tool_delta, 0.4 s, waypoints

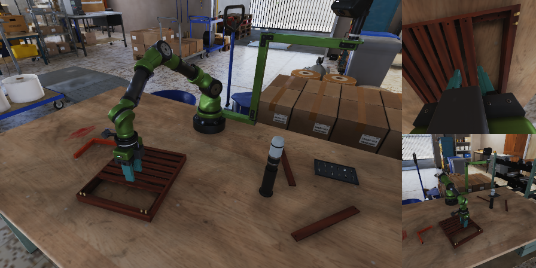R -226 514 548, -1 100 0, -26 0 -97, 40. Camera 586, 0 54 84, 100 -1 0

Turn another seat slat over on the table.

R640428464497492465501
